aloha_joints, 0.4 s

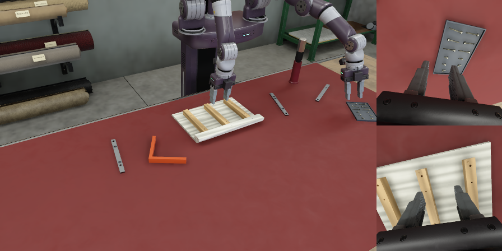R joints 10 28 41 82 -2 37 -7, 423 -256 835, -14 0 -99, 2 100 0, 56. L joints 6 63 27 26 -3 47 -36, 676 265 840, 26 7 -96, 50 84 20, 39. Torso joints 690. Base. Camera 1402 -952 1543, -71 40 -58, 48 88 1
[0.107, 1.108, 0.478, 0.452, -0.060, 0.825, -0.625, 0.41, 0.172, 0.488, 0.721, 1.425, -0.040, 0.641, -0.121, 0.60, 0.690, 0.000, 0.000, 0.000]

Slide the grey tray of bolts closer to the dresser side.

[0.104, 1.195, 0.493, 0.415, -0.099, 0.688, -0.582, 0.09, 0.172, 0.488, 0.721, 1.425, -0.040, 0.641, -0.122, 0.60, 0.690, 0.000, 0.000, 0.000]
